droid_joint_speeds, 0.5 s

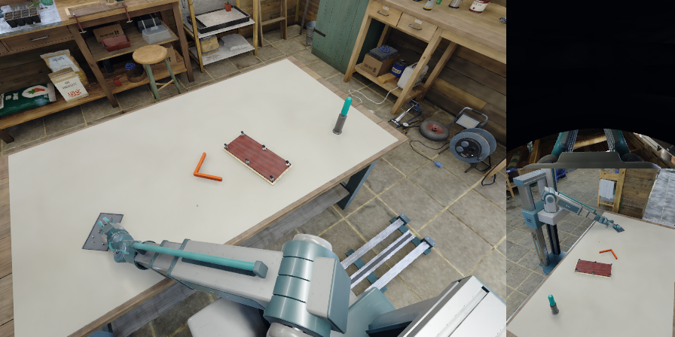R joints -38 60 74 72 -116 -20 -56, 665 392 28, 89 30 -34, -32 95 -1, 8. Torso joints 680. Base. Camera 18 130 902, 51 -33 -79, -54 -84 0

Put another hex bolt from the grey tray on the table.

[0.04, -0.02, 0.001, 0.001, -0.31, 0.09, 0.26, 0.90, 0.000, 0.000, 0.000, 0.000]
